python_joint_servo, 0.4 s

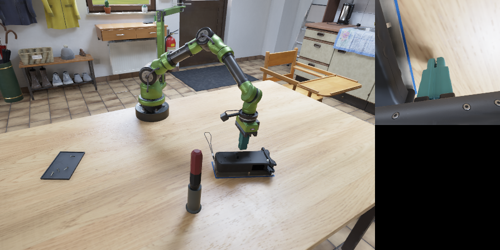R joints -4 52 -42 82 18 70 -93, 468 -187 36, 1 0 -100, -47 88 0, 2. Camera 453 -982 584, -22 83 -52, 96 28 3
arm.servo_j([-0.075, 0.913, -0.733, 1.434, 0.323, 1.228, -1.628])
arm.gripper.move(0.002)

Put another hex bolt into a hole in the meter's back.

arm.servo_j([-0.016, 0.837, -0.605, 1.498, 0.220, 1.145, -2.000])
arm.gripper.move(0.000)
